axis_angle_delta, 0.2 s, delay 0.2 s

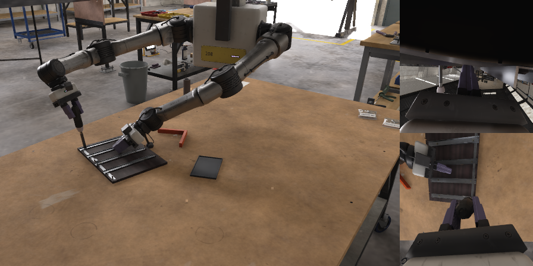R 629 -406 173, 2 49 -87, 94 -31 -15, 27. L 582 -263 32, 57 -58 -59, 72 70 1, 0. Base. Camera 1660 472 705, -85 -31 -43, -35 94 2

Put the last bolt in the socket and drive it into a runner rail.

right position: 0.4 -0.2 -0.3; rotation: -0.02 1.00 -0.03 2.9; gripper: 0.0
left position: -0.5 0.3 -1.6; rotation: 0.68 0.72 0.12 1.3
base: 0.0 0.0 0.0
